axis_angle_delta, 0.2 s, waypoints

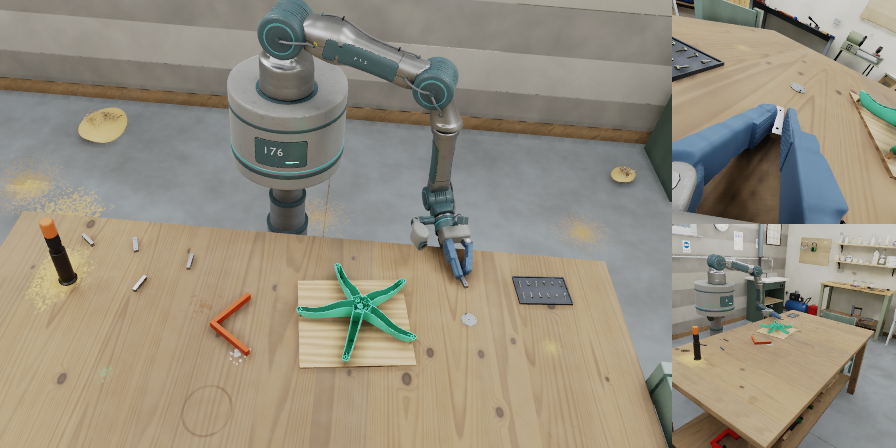R 361 529 19, 92 26 -30, 30 -95 7, 10. Base. Camera 1497 188 1283, -71 -1 -70, -7 100 6

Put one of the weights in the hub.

position: 0.1 0.1 0.6; rotation: 0.51 -0.86 -0.06 0.1; gripper: 0.6
